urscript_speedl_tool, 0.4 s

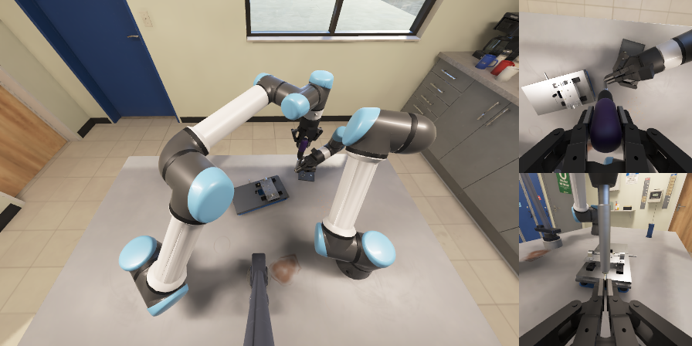R 217 752 591, -84 20 -50, -51 1 86, 3. L 200 548 580, -1 100 0, 100 1 9, 34. Camera 1616, 0 80 60, 100 0 0

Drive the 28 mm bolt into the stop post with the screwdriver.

speedl(in_tool([-0.001, -0.004, -0.006, 0.00, 0.00, 0.00]), a=5) # right
rq_move(255) # right
speedl(in_tool([0.001, -0.002, -0.001, 0.01, 0.00, 0.16]), a=5) # left
rq_move(182) # left
